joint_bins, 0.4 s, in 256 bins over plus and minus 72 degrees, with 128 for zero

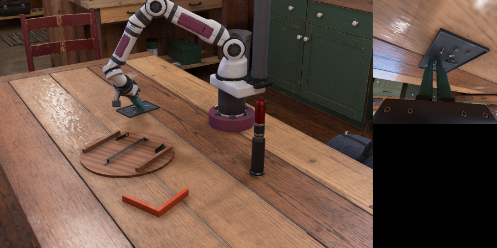R joints 29 54 96 -57 69 131, 240 -279 783, -54 -30 -78, 50 -87 -1, 6. Camera 964 1347 1509, -45 -79 -41, -86 50 -2

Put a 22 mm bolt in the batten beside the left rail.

127 112 139 152 130 102 0
